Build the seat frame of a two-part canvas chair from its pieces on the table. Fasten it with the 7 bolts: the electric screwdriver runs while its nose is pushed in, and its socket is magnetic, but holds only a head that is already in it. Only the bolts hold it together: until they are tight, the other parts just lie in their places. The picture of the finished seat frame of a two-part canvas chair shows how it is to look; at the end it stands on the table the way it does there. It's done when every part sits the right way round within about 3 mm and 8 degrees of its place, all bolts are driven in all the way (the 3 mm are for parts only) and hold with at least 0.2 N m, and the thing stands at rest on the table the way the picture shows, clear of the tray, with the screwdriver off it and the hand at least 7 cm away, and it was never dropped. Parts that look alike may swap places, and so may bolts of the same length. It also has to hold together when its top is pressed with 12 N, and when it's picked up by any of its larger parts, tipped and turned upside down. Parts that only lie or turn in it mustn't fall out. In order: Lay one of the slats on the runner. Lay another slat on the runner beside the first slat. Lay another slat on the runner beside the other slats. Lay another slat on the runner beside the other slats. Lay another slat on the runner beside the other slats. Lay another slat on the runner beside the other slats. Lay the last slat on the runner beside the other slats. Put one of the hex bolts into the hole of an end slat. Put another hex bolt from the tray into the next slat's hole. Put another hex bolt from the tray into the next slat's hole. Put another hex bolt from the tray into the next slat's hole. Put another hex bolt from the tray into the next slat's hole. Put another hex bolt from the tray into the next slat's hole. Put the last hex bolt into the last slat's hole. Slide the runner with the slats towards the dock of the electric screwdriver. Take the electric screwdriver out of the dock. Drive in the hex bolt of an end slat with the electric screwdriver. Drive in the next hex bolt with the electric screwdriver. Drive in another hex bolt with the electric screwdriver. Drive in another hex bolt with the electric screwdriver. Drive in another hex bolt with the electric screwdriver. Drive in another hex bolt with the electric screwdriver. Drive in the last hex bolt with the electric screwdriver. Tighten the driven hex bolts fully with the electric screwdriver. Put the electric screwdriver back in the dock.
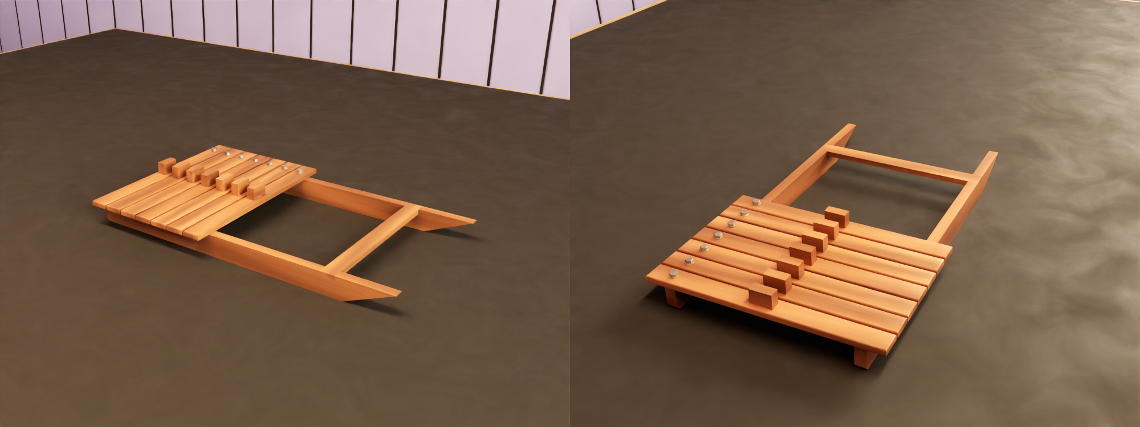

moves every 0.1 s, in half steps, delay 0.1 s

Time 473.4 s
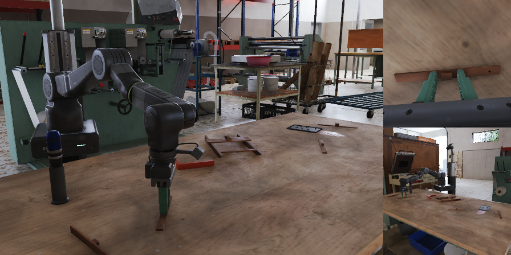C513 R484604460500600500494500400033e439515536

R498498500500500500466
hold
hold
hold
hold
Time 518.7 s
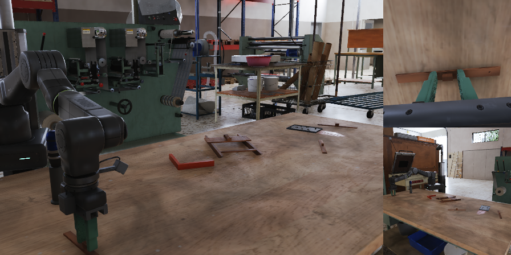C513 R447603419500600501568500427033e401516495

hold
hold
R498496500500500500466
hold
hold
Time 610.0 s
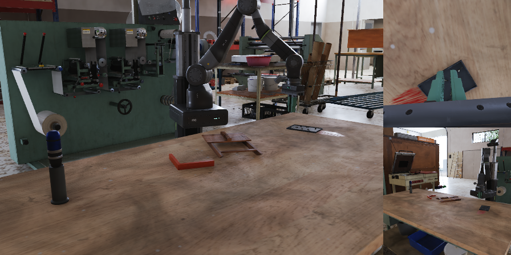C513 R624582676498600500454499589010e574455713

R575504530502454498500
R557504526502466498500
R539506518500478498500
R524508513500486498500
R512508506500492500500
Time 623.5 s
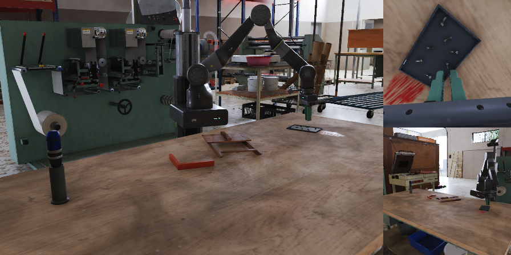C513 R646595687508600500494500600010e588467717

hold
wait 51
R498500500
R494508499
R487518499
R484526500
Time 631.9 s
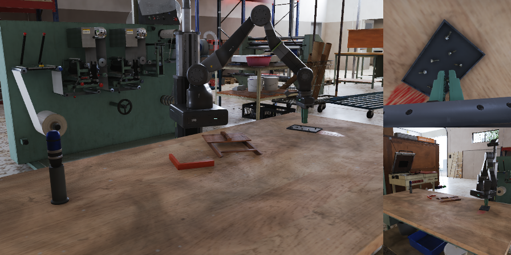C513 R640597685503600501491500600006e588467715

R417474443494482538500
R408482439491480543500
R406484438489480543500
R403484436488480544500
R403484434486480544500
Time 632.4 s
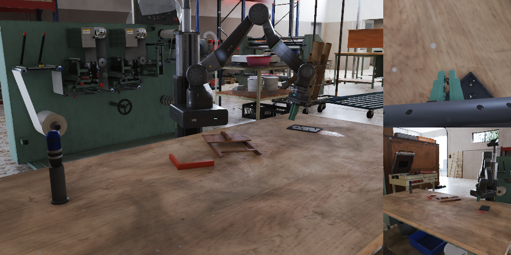C513 R618591669469595492475500597006e585466710

R405486434485478542500
R407488433483478543500
R406490431481478541500
R408492429478478540500
R410492430478478540500
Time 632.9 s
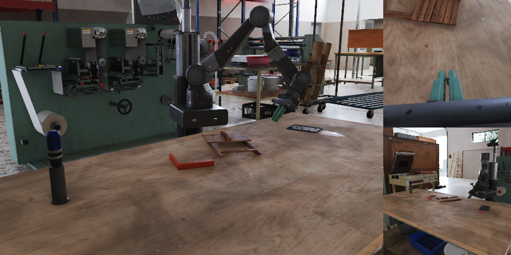C513 R593587651439574471456500590006e586470703

R411492432476478540500
R409494433476478538500
R409496435475478534500
R416498437475480533500
R428504445478482528500
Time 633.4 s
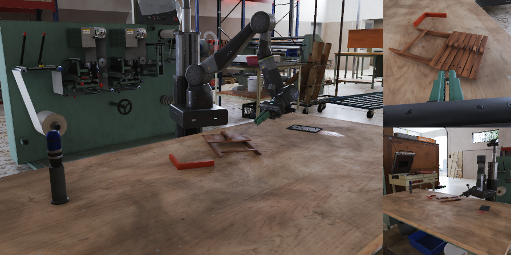C513 R570585633427542446440500580006e586477692

R447518459484486518500
R465526473490492510500
R478524485495496505500
R488518492
R493512497
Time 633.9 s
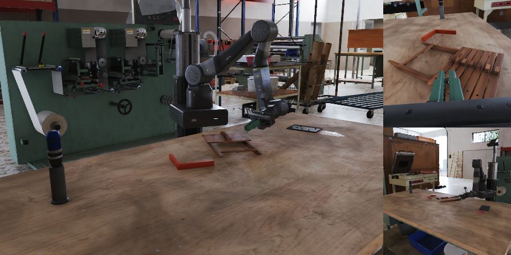C513 R559590624428526436433500575006e586487679

R496506499
R498502500
hold
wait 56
R497500497
R496500493
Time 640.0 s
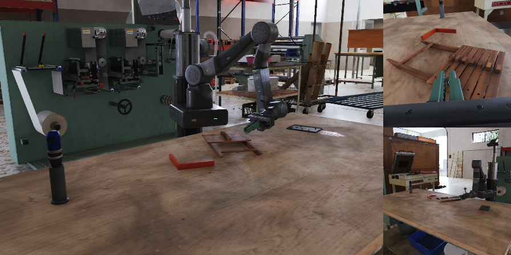C513 R559592624428526436433500574006e586489678

R496500491
R498498490
R497500488
R497500488
R497500488
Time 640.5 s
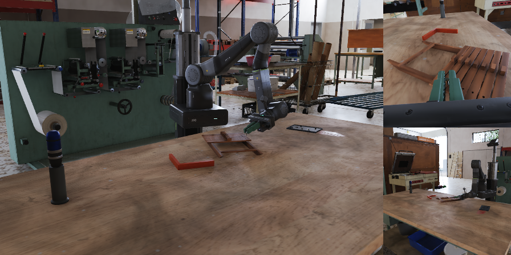C513 R559592621428526436433500575006e585489676

R498500490
R498500490
R498500490
R496500491
R496502491
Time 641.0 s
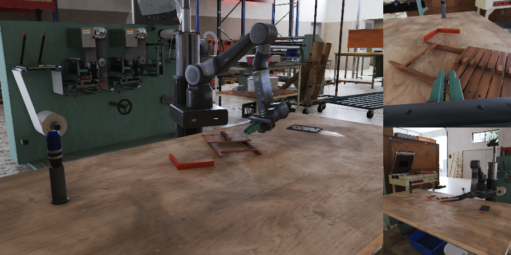C513 R559592618428526436433500574006e584490674

R496500491
R498500490
R498500490
R496500491
R496500493
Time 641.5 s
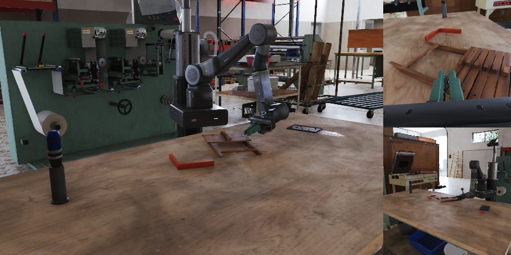C513 R558593615428526436433500575006e583491672

R498500492
R499502494
R498504498
R496504501
hold
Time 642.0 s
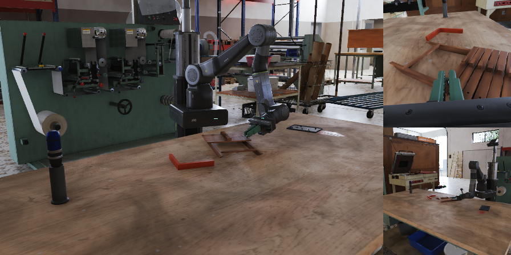C513 R558594613428526436433500574006e582492671

R498500500
R498500500
hold
R498502500
R498504500
R498506500
R498498500
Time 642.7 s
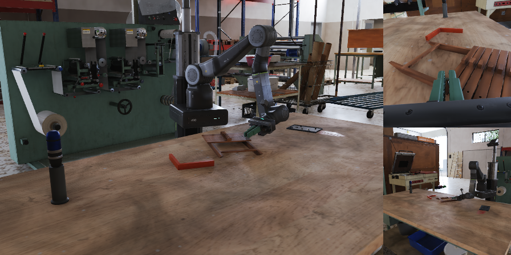C513 R558594613428525436433500575006e583493671

hold
hold
hold
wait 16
R498496502
R498496500
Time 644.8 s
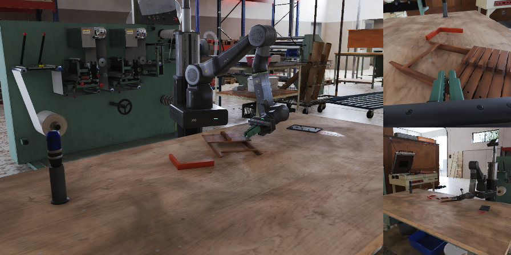C513 R558594613428526436433500574006e582493671

R496498501
hold
R496502501
hold
R498500498
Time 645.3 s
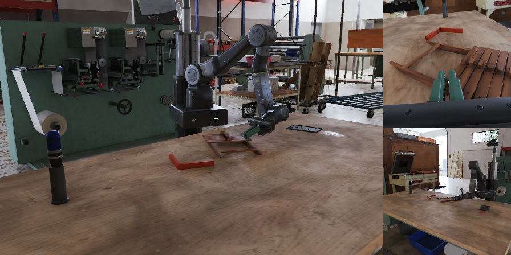C513 R557594613428526436433500574006e582492671

R500498500
R500500502
R501500504
R499500504
R497500503
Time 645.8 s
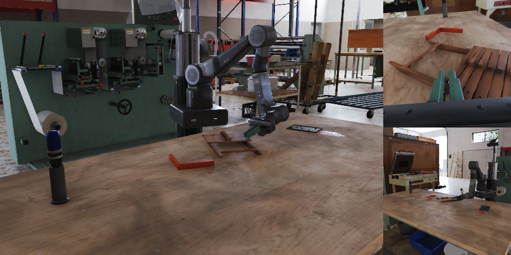C513 R558594613428526436433500575006e583493671

hold
hold
R498500500
hold
R498502500
R500504500
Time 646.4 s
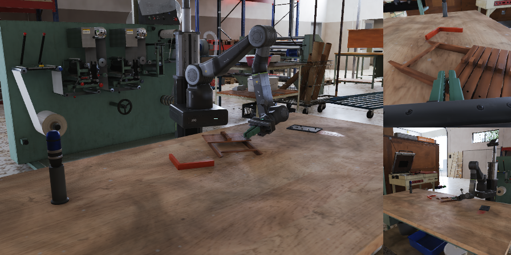C513 R558595613428526436433500574006e583493671

R500504500
hold
R498500502
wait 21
R498498500500500500514
R498498500500500500508
hold
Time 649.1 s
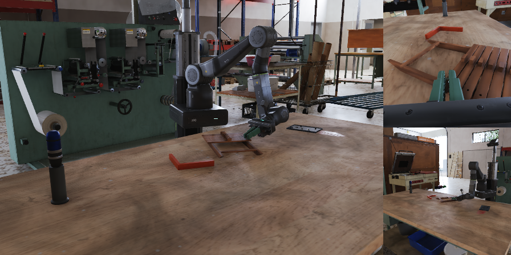C513 R558596613428526436433500574006e583494670

hold
hold
R501494504
R504488507
R511480514500502498500
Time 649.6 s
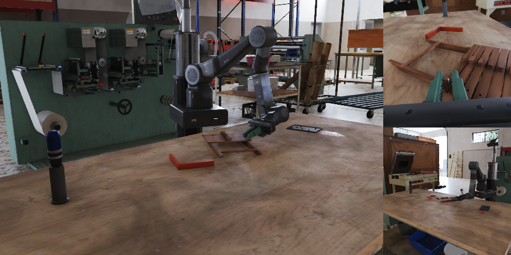C513 R558595613428526436433500574014e583494671

R519472522502506498500
R534468533506516492500
R545470545513530485500
R555478553515542476500
R561490558516550470497
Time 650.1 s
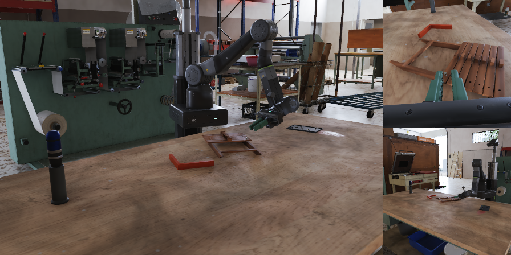C513 R567588622421536450446500584014e586487679

R565496559515554466507
R569498560512554464500
R573498559508554463500
R573498559506554464500
R573498559502556463500
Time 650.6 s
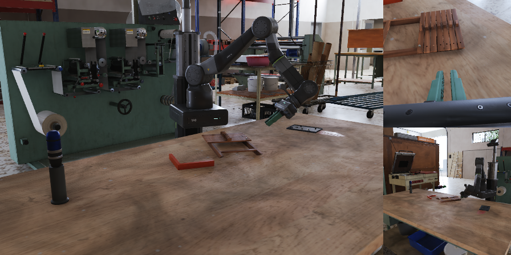C513 R586588637424564493491501600011e588483686

R575498559498556464500
R577498556494556464500
R576500554490556463500
R575502550486554464500
R577504548484554467500
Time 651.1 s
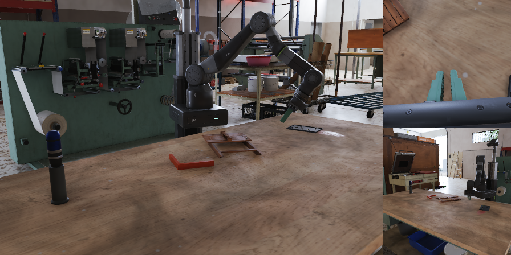C513 R607588652453586520540501591011e586477690

R576504546481556470500
R576504544477556470500
R574502545475556473500
R573500543472554476500
R569500542470552478500
